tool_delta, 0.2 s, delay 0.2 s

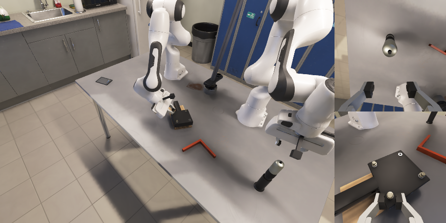R 46 766 807, 80 54 -26, -30 0 -95, 17. L 478 558 395, 0 100 0, -85 0 52, 56. Camera 841, 1 69 72, 100 -2 0

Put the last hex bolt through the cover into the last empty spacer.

R519500480500500500494 L500500500
